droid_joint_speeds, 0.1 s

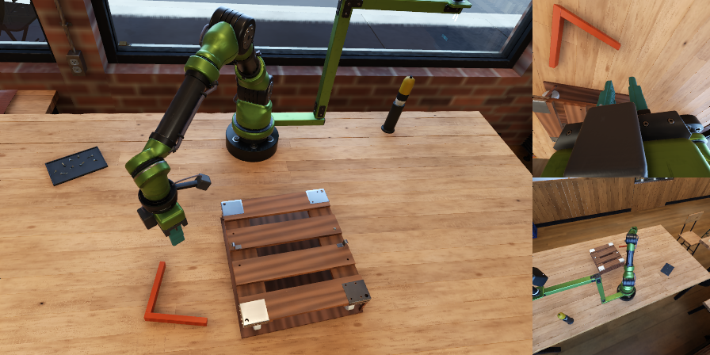R joints 23 33 -9 87 -14 77 3, 404 -217 117, -4 8 -100, -86 -51 0, 28. Camera 837 -120 778, -66 14 -74, 12 99 8

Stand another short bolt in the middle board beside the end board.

[0.11, 0.03, -0.27, -0.01, 0.22, -0.04, 0.65, 0.70]
